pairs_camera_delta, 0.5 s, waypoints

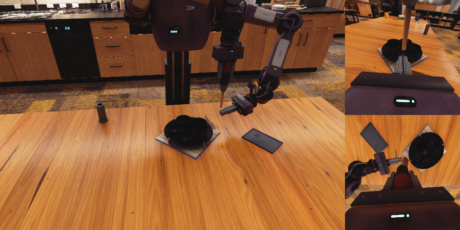R 215 -163 922, 1 84 55, -98 12 -16, 37. L 229 -12 1025, -93 37 -7, -27 -53 80, 2. Base. Camera 1420, -1 -83 -55

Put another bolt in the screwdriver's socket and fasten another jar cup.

R: position x=+0 y=+14 z=+7 rotation rx=+0.1 ry=-0.9 rz=-0.5 grip=-10 | L: position x=+0 y=-1 z=-1 grip=-2 | base forward=+0 left=+0 turn_left=+0.0
